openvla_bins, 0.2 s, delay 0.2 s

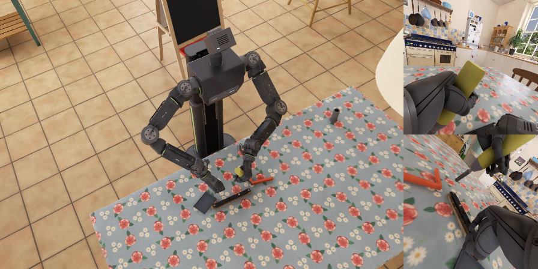R 92 302 1885, 17 64 75, 82 32 -47, 1, tips 14 29 90, 16 49 91, 5 36 57, -9 35 50, -18 34 46. L 176 235 1771, -68 69 27, -38 -64 66, 0, tips 15 -40 99, 18 -43 106, 4 -33 100, -10 -38 103, -23 -44 91. Base. Camera 2513, -6 -60 -80

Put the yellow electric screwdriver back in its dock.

121 141 121 133 142 150 38 128 128 127 128 128 128 128 128 128 128 128 128 128 128 128 156 107 138 123 120 122 0 128 128 128 128 128 128 128 128 128 128 128 128 128 128 128 128 128 128
